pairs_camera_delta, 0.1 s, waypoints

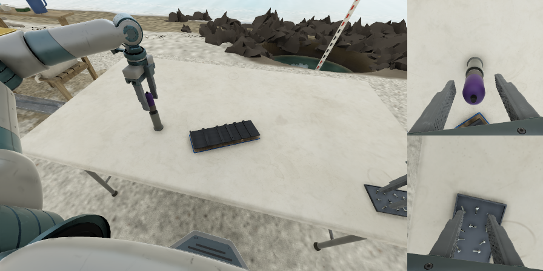R 624 207 519, 0 64 77, 11 -76 64, 42. L -223 -143 654, 0 65 76, 23 -74 63, 70. Base. Head 14 50. Camera 1331, 0 -64 -77

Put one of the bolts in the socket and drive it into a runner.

R: position x=+0 y=+0 z=+0 rotation rx=-0.3 ry=+0.1 rz=+0.4 | L: position x=-1 y=+9 z=+11 rotation rx=+0.2 ry=+0.2 rz=-0.1 | base forward=+0 left=+1 turn_left=+0.0 | head pan=-0.2 tilt=+0.1
